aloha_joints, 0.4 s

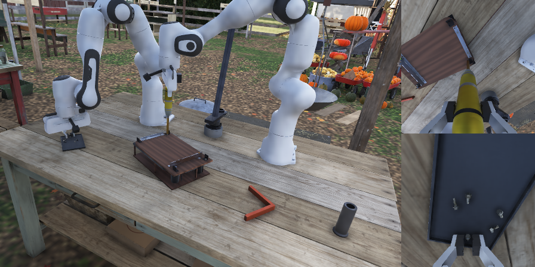R joints -20 25 -4 145 9 11 76, 462 -557 17, 0 0 -100, 94 -33 0, 11. L joints 47 -1 18 127 1 54 16, 280 -114 282, 0 1 -100, -75 -66 0, 34. Camera 1263 511 648, -82 -38 -43, -45 89 8
[0.823, -0.015, 0.312, 2.221, 0.011, 0.941, 0.278, 0.42, -0.347, 0.435, -0.073, 2.523, 0.165, 0.186, 1.334, 0.14]

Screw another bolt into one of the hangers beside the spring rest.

[0.823, -0.006, 0.313, 2.227, 0.006, 0.927, 0.285, 0.00, -0.347, 0.435, -0.073, 2.523, 0.165, 0.186, 1.334, 0.14]
